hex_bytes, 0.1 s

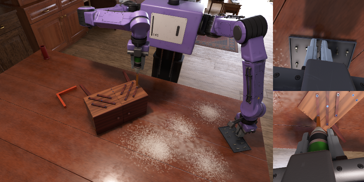R 20 484 690, 0 100 0, -99 0 12, 37. L 565 762 496, 18 98 2, 10 0 -99, 10. Base. Camera 785, 2 69 73, 100 -3 0

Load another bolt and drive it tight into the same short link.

800800800800800800B657FA7FB810800800800E3D800800800
